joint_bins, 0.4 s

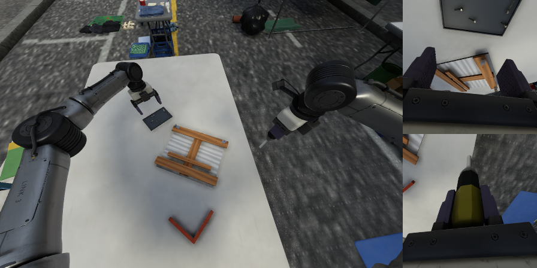R joints 90 56 -76 121 98 -102 36, 430 -250 294, 0 0 -100, 50 -87 0, 32. L joints 83 28 -91 51 101 -89 60, 661 257 134, -17 -16 -97, 62 -78 2, 94. Torso joints 287. Base. Head 0 62. Camera 224 0 657, 47 0 -88, 0 -100 0

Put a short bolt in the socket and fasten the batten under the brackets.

128 128 128 128 128 128 128 0 126 112 130 95 130 123 120 255 128 128 128 128 128 128
